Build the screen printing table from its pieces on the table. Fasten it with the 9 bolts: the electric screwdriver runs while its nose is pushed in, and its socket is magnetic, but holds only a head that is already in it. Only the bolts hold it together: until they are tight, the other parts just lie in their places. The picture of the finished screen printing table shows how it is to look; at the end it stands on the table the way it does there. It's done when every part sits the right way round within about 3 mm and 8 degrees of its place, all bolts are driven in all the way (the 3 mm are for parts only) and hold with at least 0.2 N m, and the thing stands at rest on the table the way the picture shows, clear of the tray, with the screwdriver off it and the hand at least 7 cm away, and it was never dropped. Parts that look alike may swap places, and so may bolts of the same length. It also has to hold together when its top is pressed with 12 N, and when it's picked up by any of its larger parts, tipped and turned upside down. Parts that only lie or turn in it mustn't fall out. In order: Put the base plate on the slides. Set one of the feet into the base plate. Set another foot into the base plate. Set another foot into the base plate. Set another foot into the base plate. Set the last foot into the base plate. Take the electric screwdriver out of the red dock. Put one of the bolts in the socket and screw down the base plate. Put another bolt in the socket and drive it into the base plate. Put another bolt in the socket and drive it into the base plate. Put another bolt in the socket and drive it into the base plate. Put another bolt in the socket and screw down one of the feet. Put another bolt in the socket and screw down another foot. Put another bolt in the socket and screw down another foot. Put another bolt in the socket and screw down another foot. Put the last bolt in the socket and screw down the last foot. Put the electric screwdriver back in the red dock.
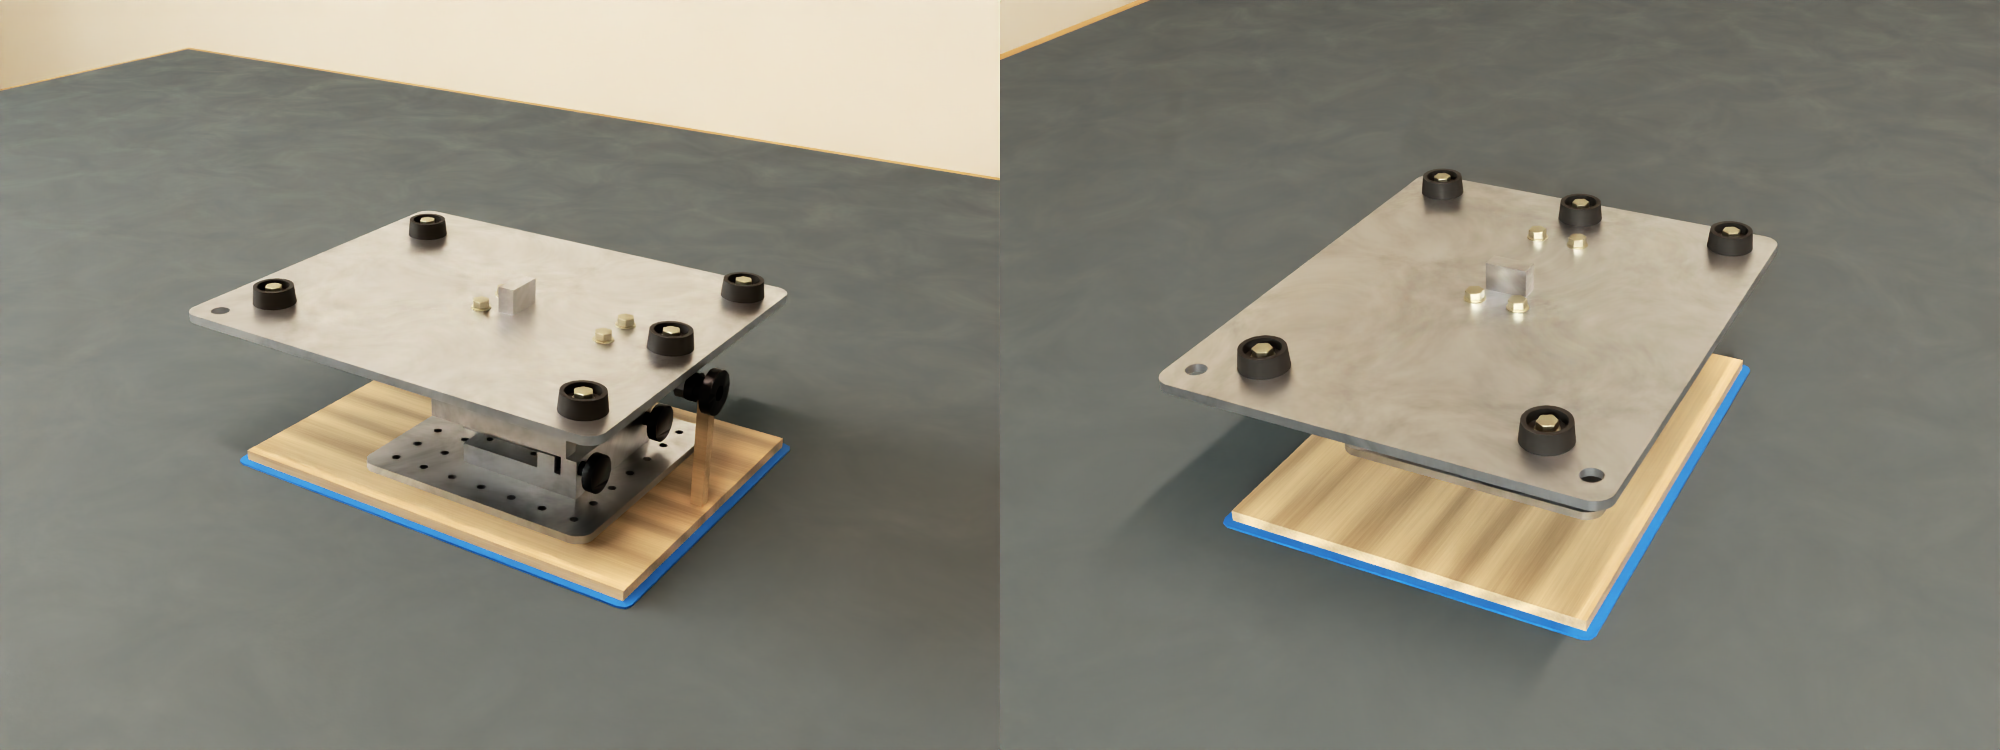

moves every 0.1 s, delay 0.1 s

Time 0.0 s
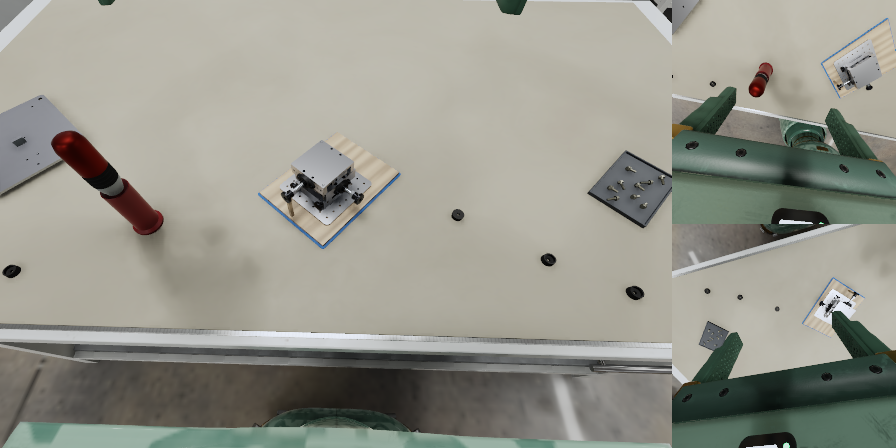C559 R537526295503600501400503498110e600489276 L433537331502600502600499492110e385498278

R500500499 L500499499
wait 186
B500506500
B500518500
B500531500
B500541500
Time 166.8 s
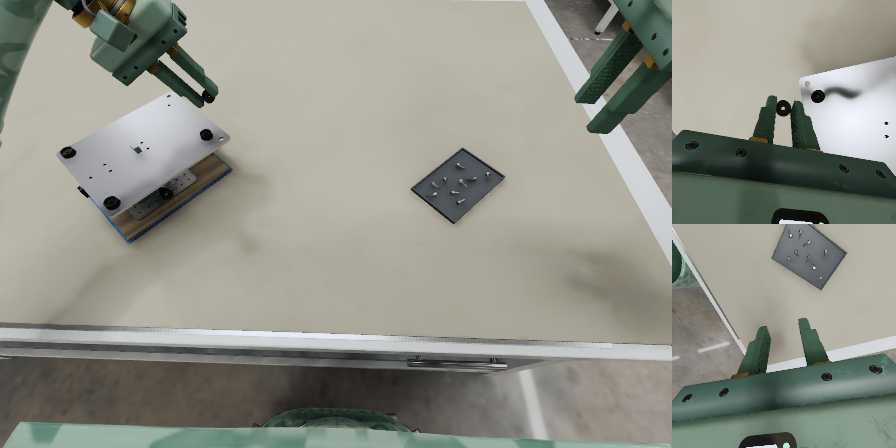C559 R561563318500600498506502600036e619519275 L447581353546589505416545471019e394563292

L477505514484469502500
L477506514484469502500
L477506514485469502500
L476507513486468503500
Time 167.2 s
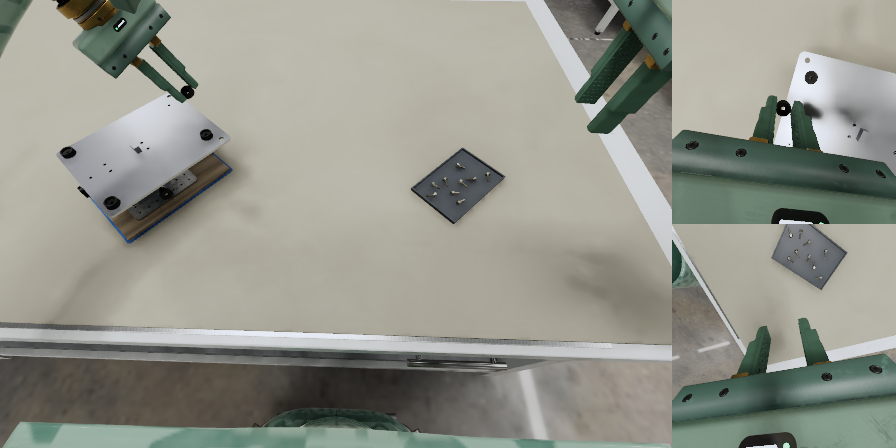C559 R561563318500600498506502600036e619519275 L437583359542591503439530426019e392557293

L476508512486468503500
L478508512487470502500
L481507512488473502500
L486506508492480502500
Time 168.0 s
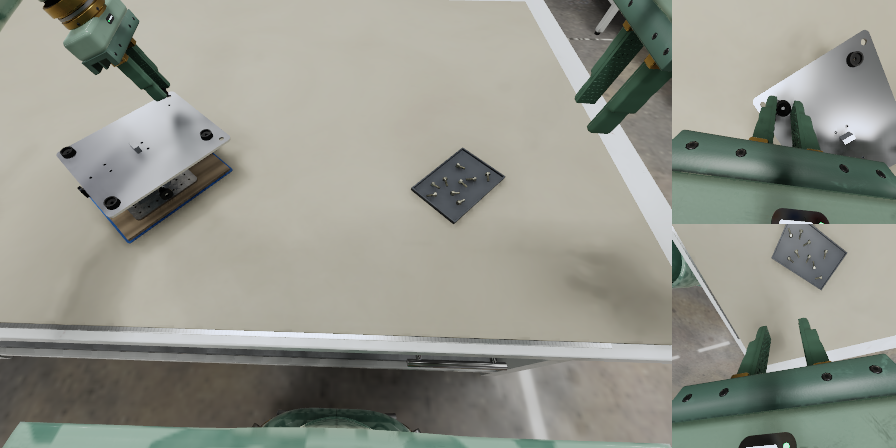C559 R561563318500600498506502600036e619519275 L424589368536593501501501400019e395551297

hold
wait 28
L500500500
L501504500
L502508501
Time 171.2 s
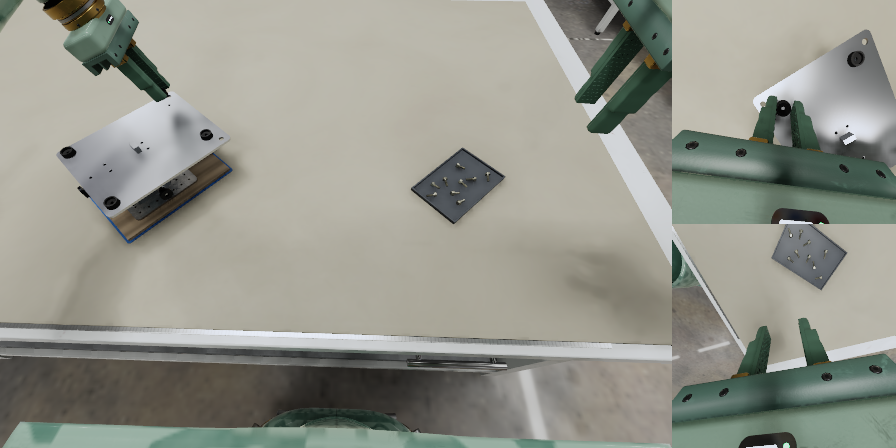C559 R561563318500600498506502600036e619519275 L424589368536593502501501400019e395551297

L501509501
L500508500
L500506499
L501504499
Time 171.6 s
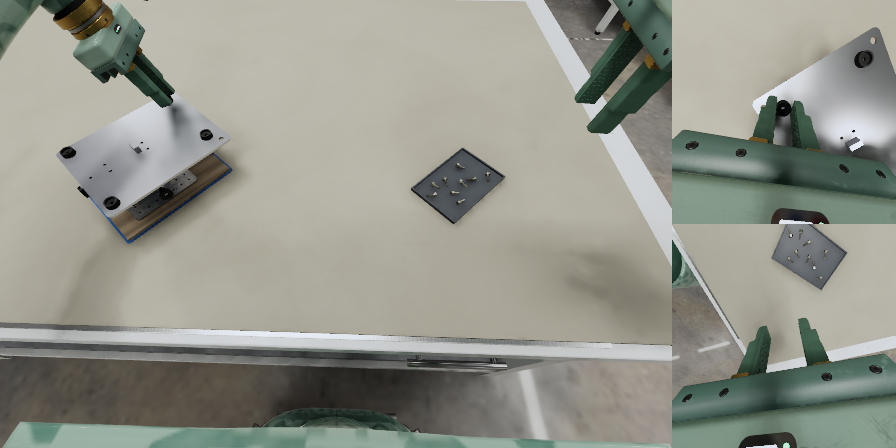C559 R561563318500600498506502600036e619519275 L424593368536593502501501400019e396553297

L500502499
L500501500499500500514
L500500500499500500511
L500499499
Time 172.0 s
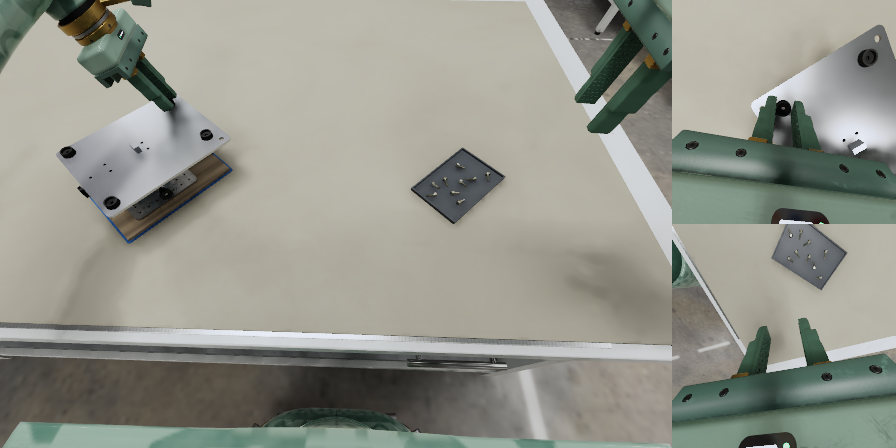C559 R561563318500600498506502600036e619519275 L424594368536593501501501400032e396553297

hold
hold
hold
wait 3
Le503505500
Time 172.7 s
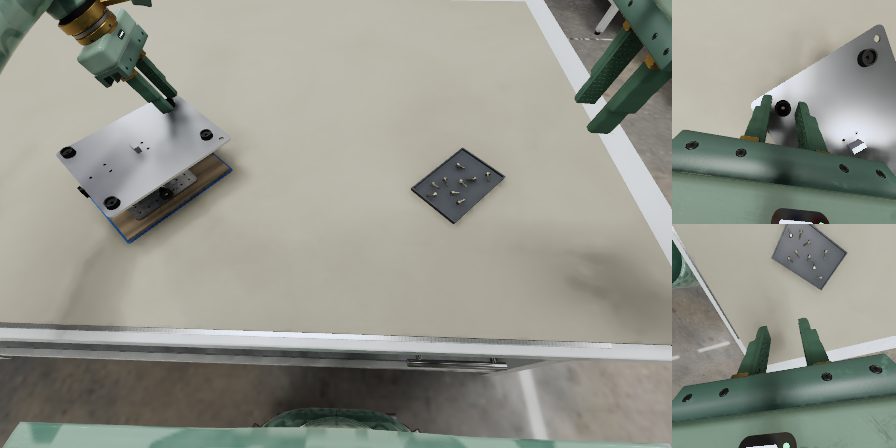C559 R561563318500600498506502600036e619519275 L424594368536593501501501400030e396553297

hold
hold
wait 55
L500497500
L500490500
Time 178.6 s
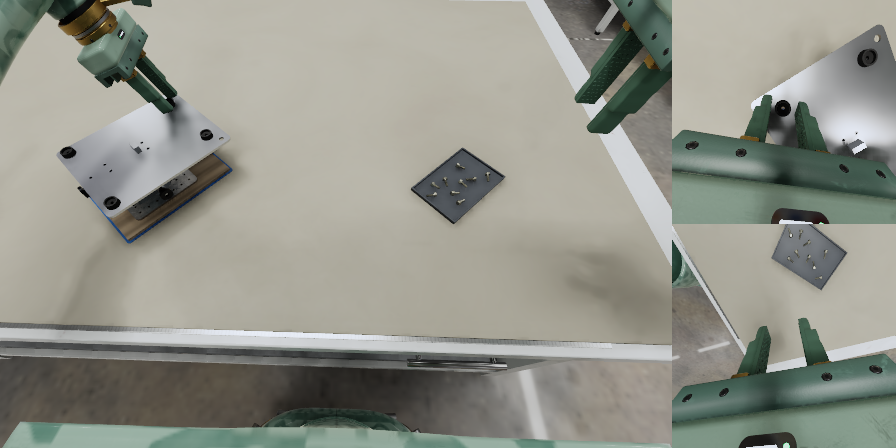C559 R561563318500600498506502600036e619519275 L424594368536593501501501400030e397554297

L498482498500499500506
L491474495500496501500
L483468492499494502500
L475466487498491502500
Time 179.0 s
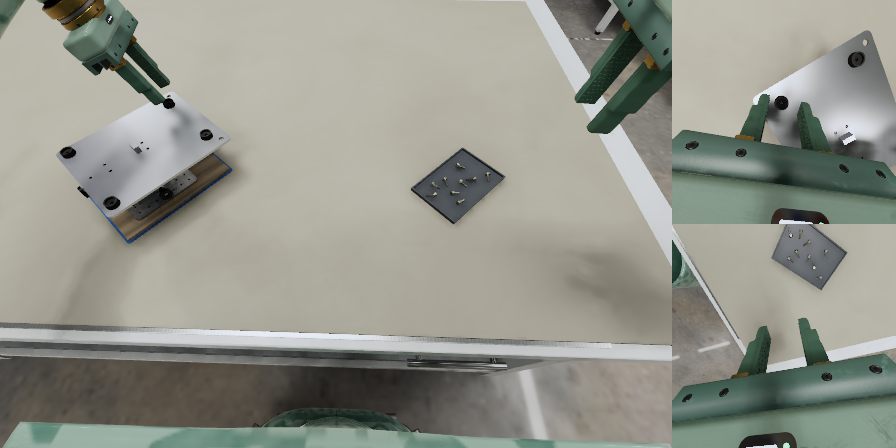C559 R561563318500600498506502600036e619519275 L423587367535594502504501400036e395551296

L471464484498490502500
L471460484499489502500
L472458484499489502500
L471460483498488502500
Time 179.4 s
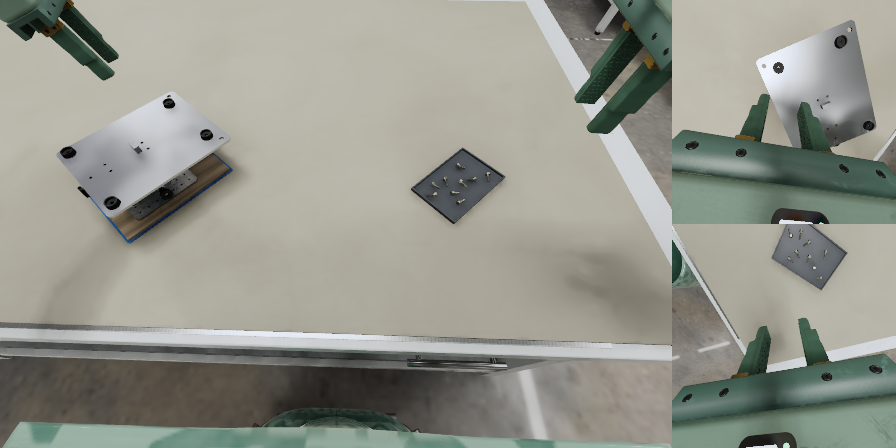C559 R561563318500600498506502600036e619519275 L411572362532595505518499402036e386543291

L469463482498488502500
L467468482498487502500
L464472481498486502500
L461475479499485502500
